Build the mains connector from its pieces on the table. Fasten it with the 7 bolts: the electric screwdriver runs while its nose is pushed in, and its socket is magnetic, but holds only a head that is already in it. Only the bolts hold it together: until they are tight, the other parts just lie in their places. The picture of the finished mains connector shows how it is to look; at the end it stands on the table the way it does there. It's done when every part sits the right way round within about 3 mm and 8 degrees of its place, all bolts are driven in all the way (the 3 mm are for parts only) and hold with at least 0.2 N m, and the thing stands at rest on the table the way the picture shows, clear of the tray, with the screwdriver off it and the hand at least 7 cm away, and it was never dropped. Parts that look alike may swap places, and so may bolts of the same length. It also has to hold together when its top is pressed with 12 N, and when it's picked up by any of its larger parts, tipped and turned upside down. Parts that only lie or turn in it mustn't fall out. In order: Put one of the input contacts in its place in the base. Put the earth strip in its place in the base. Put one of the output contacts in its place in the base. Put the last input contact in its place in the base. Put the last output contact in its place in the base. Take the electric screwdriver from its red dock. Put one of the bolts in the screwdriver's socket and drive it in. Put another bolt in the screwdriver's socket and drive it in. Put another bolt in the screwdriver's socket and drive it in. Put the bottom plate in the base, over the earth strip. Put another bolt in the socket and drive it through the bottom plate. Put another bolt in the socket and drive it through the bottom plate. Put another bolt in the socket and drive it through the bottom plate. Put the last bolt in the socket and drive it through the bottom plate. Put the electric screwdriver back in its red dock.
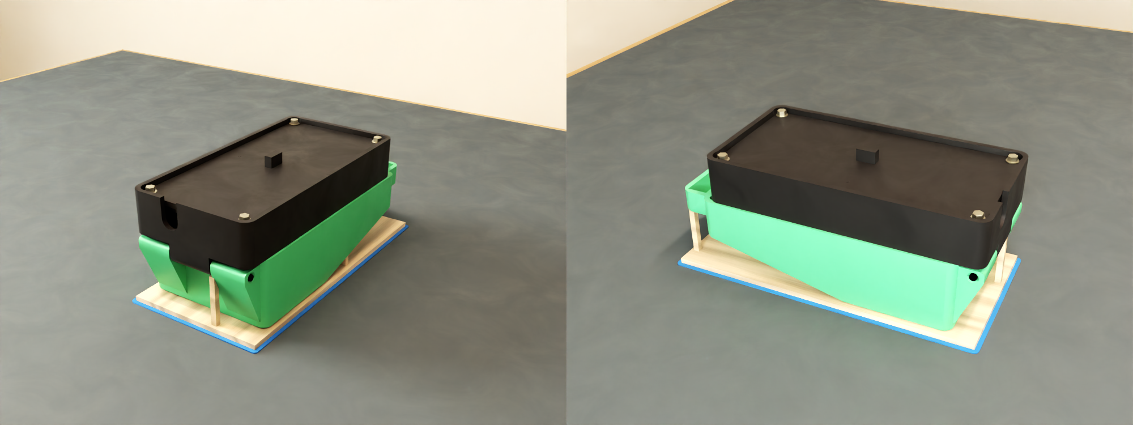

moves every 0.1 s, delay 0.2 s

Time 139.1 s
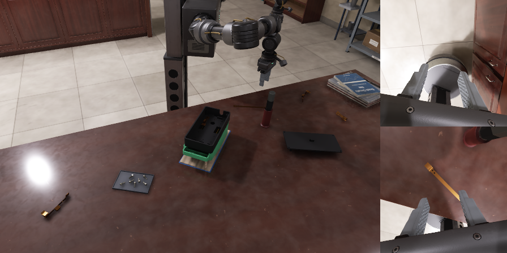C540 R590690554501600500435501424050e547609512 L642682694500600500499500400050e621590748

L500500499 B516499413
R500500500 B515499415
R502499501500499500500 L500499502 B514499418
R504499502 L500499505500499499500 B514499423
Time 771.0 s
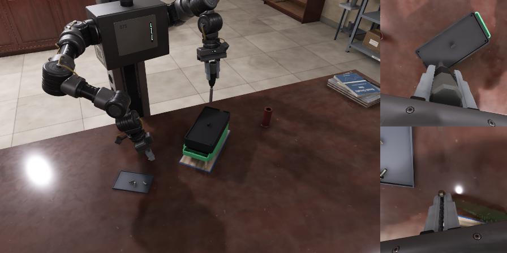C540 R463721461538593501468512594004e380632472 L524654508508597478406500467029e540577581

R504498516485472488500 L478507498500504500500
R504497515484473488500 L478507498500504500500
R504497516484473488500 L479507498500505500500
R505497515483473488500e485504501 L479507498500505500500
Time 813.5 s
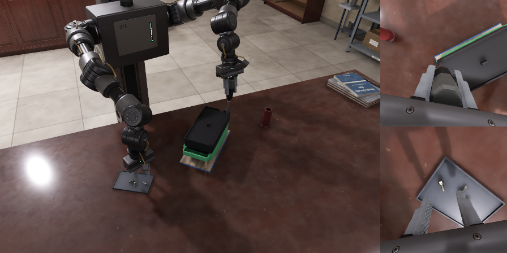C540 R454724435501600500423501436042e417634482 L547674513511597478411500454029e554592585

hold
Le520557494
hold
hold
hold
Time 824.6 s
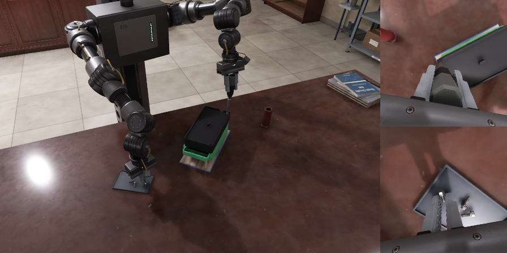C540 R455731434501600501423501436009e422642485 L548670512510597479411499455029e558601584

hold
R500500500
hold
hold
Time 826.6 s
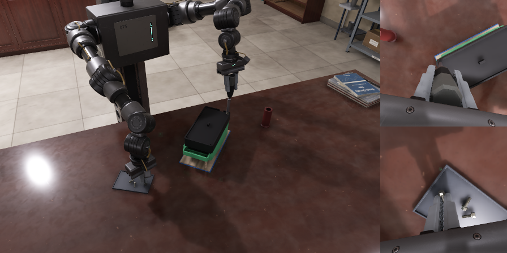C540 R455731434501600501423501436004e422642486 L548670512510597479411499455029e558601584

R500480500
R501479501
R500483500
R500492500
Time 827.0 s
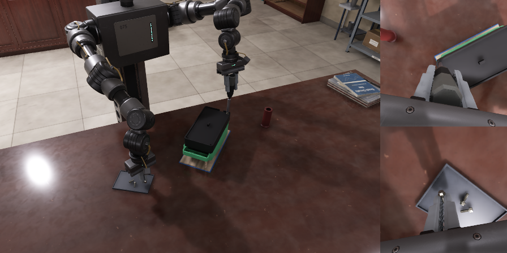C540 R456725434501600500423501436004e421636484 L548670512510597479411499455029e558601584

hold
hold
hold
hold
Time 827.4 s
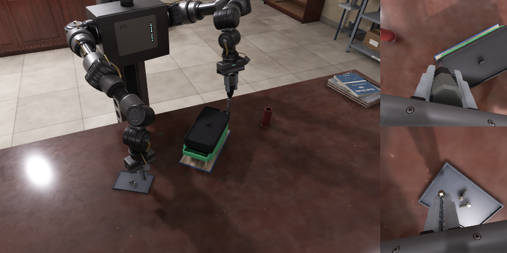C540 R456723434501600501423501436004e420635484 L548670512510597479411499455029e558601584

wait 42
R501501507500498498500 L496496500
R503500517500496495500 L489491499500501500500e493487499
R506498528500493490500 L479489498500503500500e488479497
R509496536500489484500e432495475 L469491497500504500500e484475495
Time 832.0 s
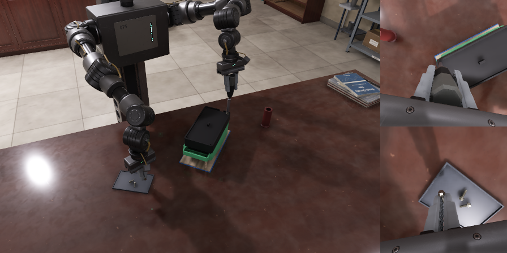C540 R456724435502600501424502435004e415633481 L547670512510597479411499455029e557599584

R511495542499486478500 L462494496500505500500e481475492
R513495544498485475500 L458496495500507500500e477475489
R514495544496484474500 L456497494500508500500
R514496545495483473500 L456498494500509500500e479489485
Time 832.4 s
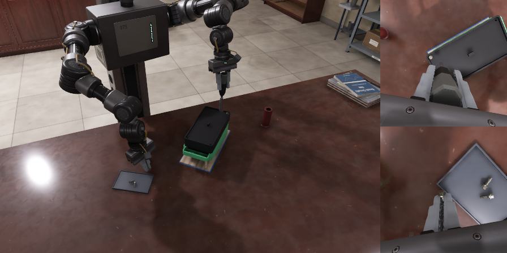C540 R460722450524597501437516424004e388632473 L534667511509597478408499460029e549589581

R512495544494484472500 L456499494501509500500
R511494542492485471500 L455500494501509500500
R510494540490486471500 L454501495500510501500
R510493540489486471500 L453502495499510501500
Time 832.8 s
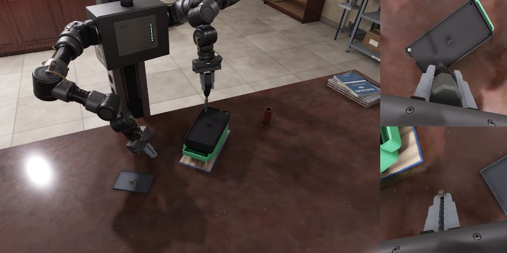C540 R465720467556582502463527411004e366641473 L517667508507597478404500471029e541586574

R510493541488487472500 L455503495500509500500
R510493542487489472500 L456505495500509500500
R510494544486491473500 L457507494500508500500e475500482
R511493544486493474500 L460508494499507500500
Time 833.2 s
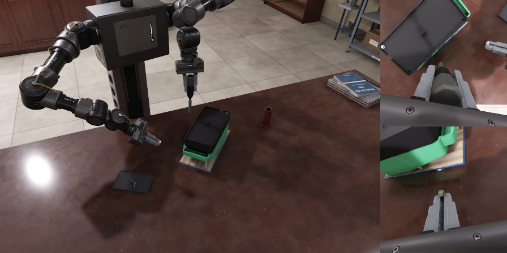C540 R469717482583556504490521403004e353655478 L499668506503597477401500484029e532587567

R512493542488495478500 L465508495499506500500
R512495539490497482500 L471510498500505501500
R513498529493498487500 L479511499
R515501518 L488513500500502500500
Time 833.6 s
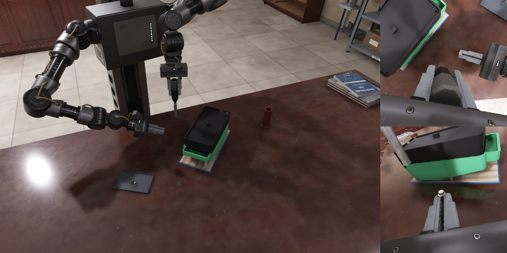C540 R473714499596528504503505400004e351670484 L483672504501597476400500494029e524588561

R513502507 L495509500
L498504500
hold
hold
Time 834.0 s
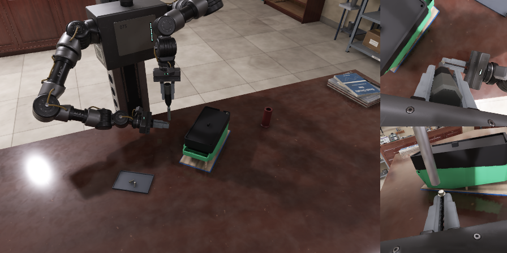C540 R479714505598519504504500400004e355675486 L479676503501597477400500496029e522591559

hold
hold
hold
hold
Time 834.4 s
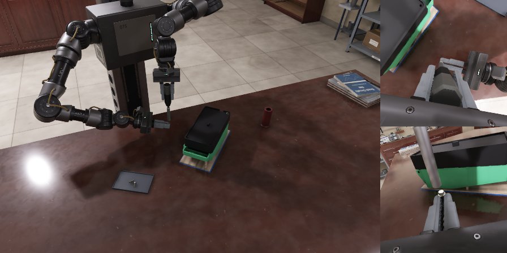C540 R479714505598520504504500400004e355675486 L478676503500597477400500496029e522591559

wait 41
L500500500
L500502499
L500504499
L500505499
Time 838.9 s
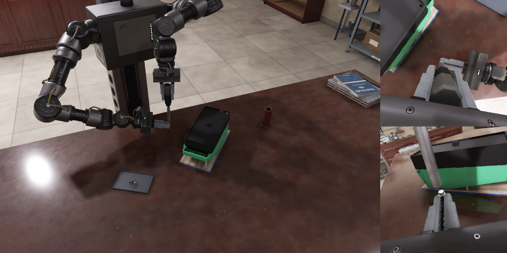C540 R479714505598520504504500400004e355675486 L478676503501597477400500496029e521591558

L500505500
L499504500
L499503501
L500503501
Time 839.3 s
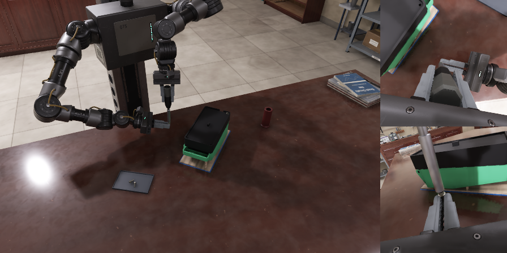C540 R479714505598520504504500400004e355675486 L478679503500597477400500496029e521593558

L501504501
L501503500
L501503500
hold
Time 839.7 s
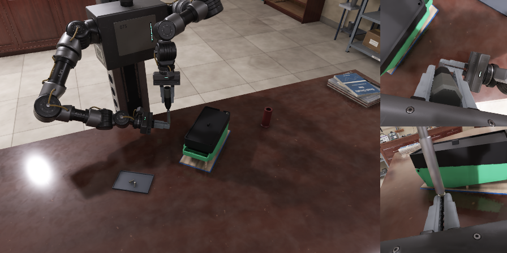C540 R479715505598520504504500400004e355675486 L478680503500597477400499496029e522593558

L500503500
L500503501
hold
L500504501
hold
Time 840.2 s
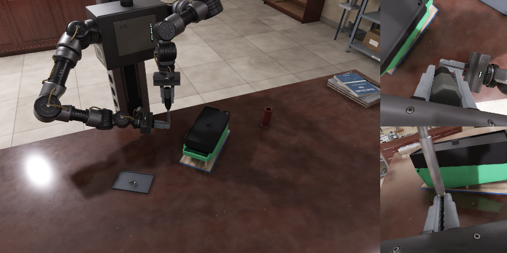C540 R479714505598520504504500400004e355675486 L478680503500597476400499496029e522593557

hold
L500503501
hold
R500498501499500499500 L501502501
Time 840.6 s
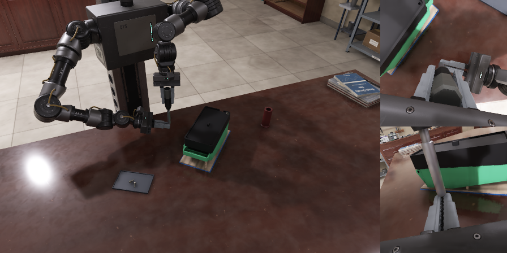C540 R479714505598520504504500400003e355675485 L478681503501597476400500496029e522594557

hold
hold
R500499500 L500499501
L500497501
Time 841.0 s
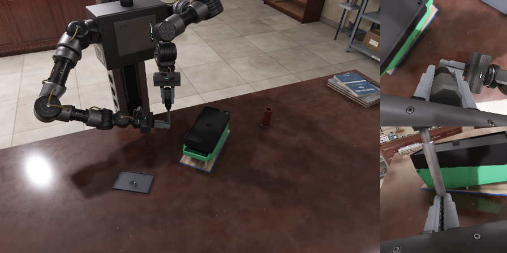C540 R479714505598520504504500400003e355675486 L478681503500597477400499496029e522594557

hold
hold
hold
R499501500500500500514
R499501500500500500505
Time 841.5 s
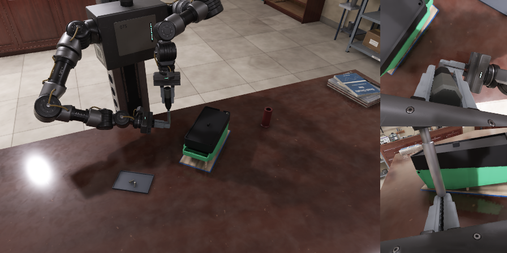C540 R479714505598519504504499400003e355675486 L478680503500597476400500496029e522593557

hold
R500500500
L500498500
L500497501
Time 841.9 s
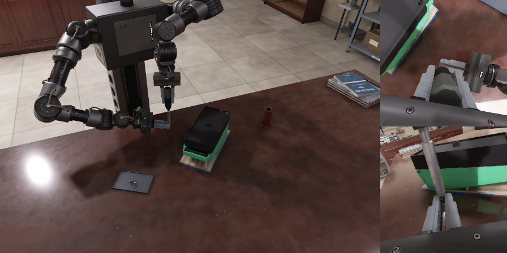C540 R479714505598519504504500400007e355676486 L478680503500597476400500496029e522593557

L500496501
L500494501
L500492500
L500490500
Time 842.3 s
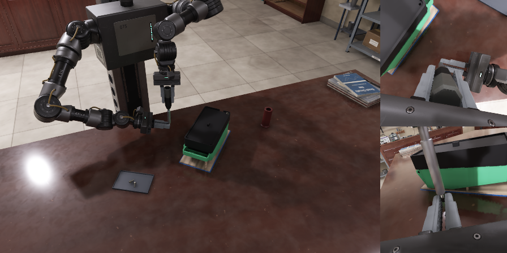C540 R479714505598519504504500400007e355676486 L478679503501597476400500496029e522593558

L500489500
L500490500
L500493500
L500496500500499500500
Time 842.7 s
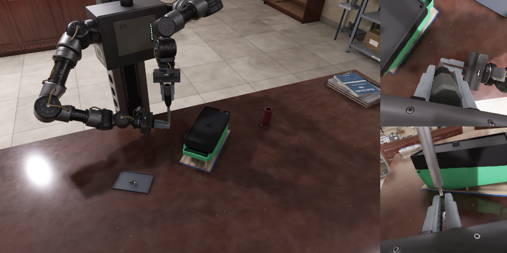C540 R479714505598519504504500400007e355676486 L478675503500597477400500496029e521590559

hold
hold
hold
hold
hold
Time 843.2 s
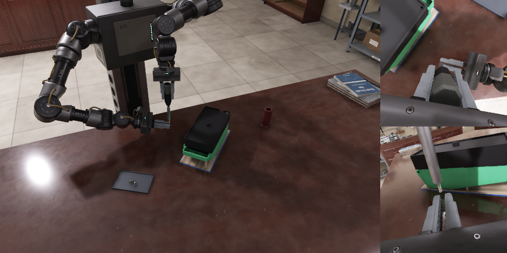C540 R479714505598519504504500400007e355676486 L478675503501597477400500495029e521590559

hold
hold
hold
hold
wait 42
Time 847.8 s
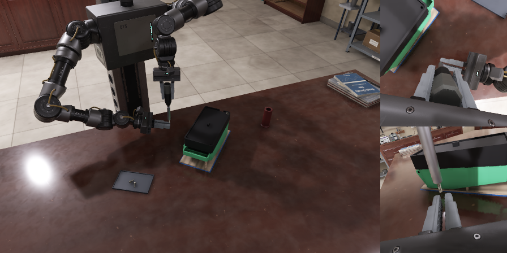C540 R479714505598519504504500400007e355676486 L478675503501597477400500495029e521590559

hold
hold
hold
hold
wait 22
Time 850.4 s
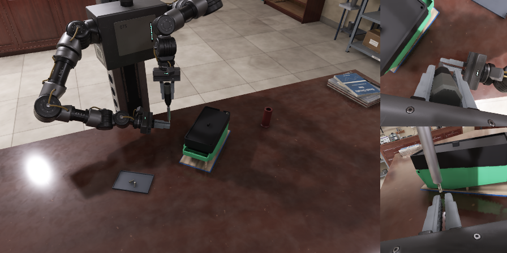C540 R479714505598519504504500400007e355676486 L478675503501597477400500495029e521590559

hold
hold
hold
hold
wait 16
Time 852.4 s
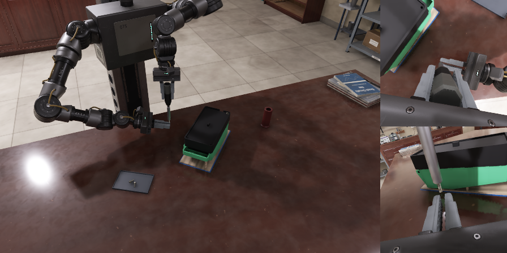C540 R479714505598519504504500400007e355676486 L478675503501597477400500495029e521590559

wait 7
R495499499502500501535 L500498500
R487498496505501502500 L501497498
R482498489512503504500 L501495497
R483499481522506507500e486481494 L502494497
R487500476529508509500 L502494498
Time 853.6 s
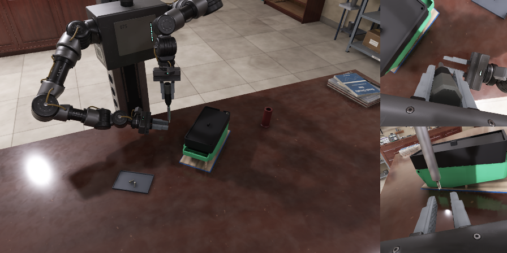C540 R475714503598522504502507400038e351673485 L479674502501597477400500495029e521590559

R491502476531509511500 L503495498
R493503477531510511500 L503495498
R493503480531511511500 L503494498
R493503481531513511500 L503494497
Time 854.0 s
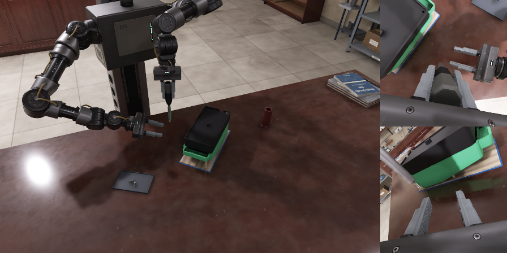C540 R470714494594533504487546412042e347665483 L480672501501597477400500495029e521589559

R493503482530514511500 L504495495
R494502482529515511500e503484493 L505496493
R494503482529516511500 L506496491500499500500
R495503482529517512500 L507496490
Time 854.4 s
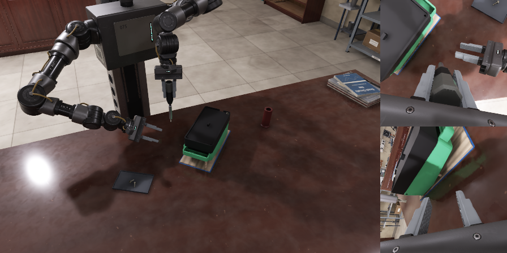C540 R468715486589545503465574442042e347660481 L481670499501597477400500495029e521588560

R494503482528518511500 L507495490
R494502483527518511500 L507495491
R494502483527519511500 L507495491
R495500484526520511500 L507496490499499500500
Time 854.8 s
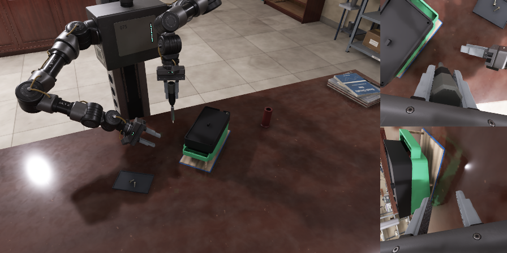C540 R465717479582557503444581484042e349655479 L484669495501597477400500495029e520589559

R495501485526522511500 L507496490
R495501485525523511500 L507497491500499500500e495498498
R494502485524523511500 L507497491
R494501485523524511500 L507496490
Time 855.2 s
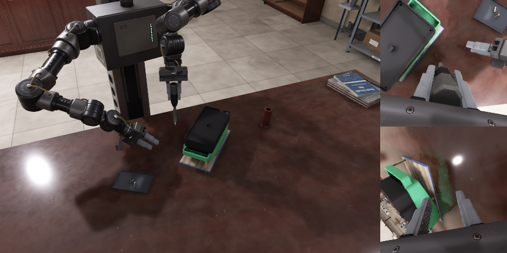C540 R463717473573568503435569530042e352652477 L487668491501597477400499494029e518589559

R494502486522524511500 L507497490
R495501485521525511500e514490495 L507497490500499500500
R495502485520526511500 L508496490
R494502486520527511500 L508496490
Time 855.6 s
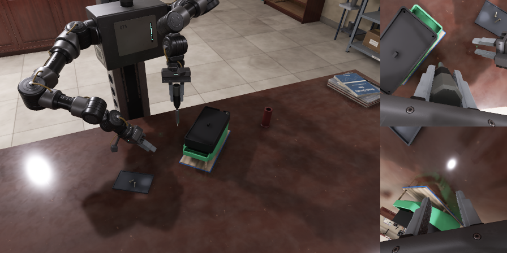C540 R461718467564577502443545569042e357649475 L490667487501597477400499493029e516589557

R494502486519528510500 L508496490499499500500
R494501485518529510500 L507496491
R494501485516528510500 L506497492
R495500484516529511500 L506497492
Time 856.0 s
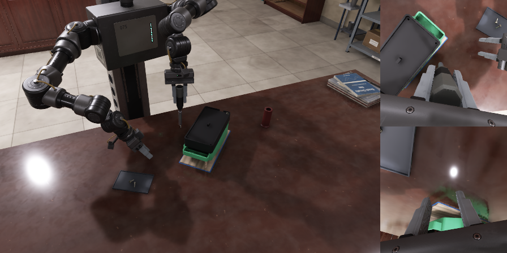C540 R459719461553585502471516594042e363647474 L493666482501597476400499492029e515590556

R494501484515530511500 L506498492
R495501484514530510500e522492498 L505498492
R494502484512530510500 L505498493500499500500
R493502483511531510500 L506497493
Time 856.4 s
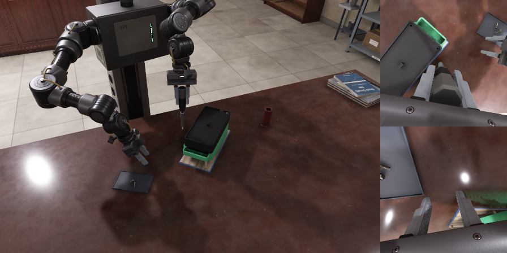C540 R456719454541591502510493599042e371645473 L495665479501597476400499492029e512590555

R493502484511532511500 L506498493
R493501482510532511500 L506498493
R494501482509532510500e528491501 L505499493
R493501482507532510500e528484501 L504499495
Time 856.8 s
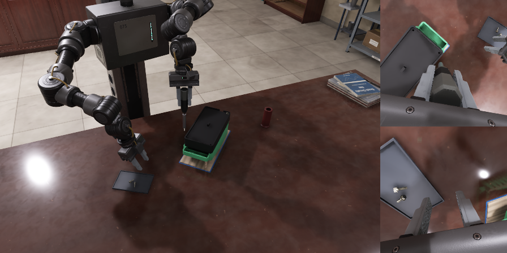C540 R454720447528596502553483583042e381643473 L497665476501597477400499491029e510591554

R493500481506533510500e532480502 L502500497
R492500479505533510500e536481505 L501501499
R492501478504533510500 L502501499e497502499
R493502478503531510500e543497511 L502501499
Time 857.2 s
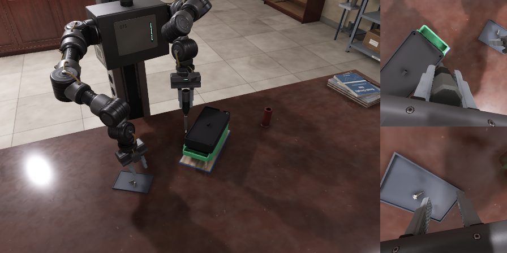C540 R451721439515599502585486550042e393637474 L499665474501597476400499491029e509592553

R493504480502527509500e546501514 L501501498e496505499
R493502480500523507500 L500499498
R494504485500518505500e549513523 L501499499
R496510489500513504500 L501503500
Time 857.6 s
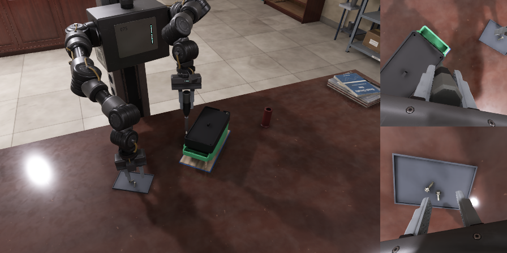C540 R448721431504600501599496513042e411637479 L499666473501597476400499491029e508593552

R499507491499507503500 L502501498
hold
hold
R499501500
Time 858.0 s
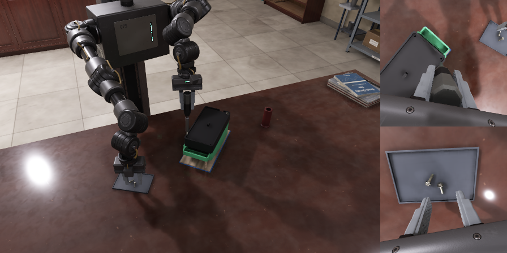C540 R447724427500600501600500501042e421642485 L500667473501597476400499491029e508594552

hold
hold
hold
hold
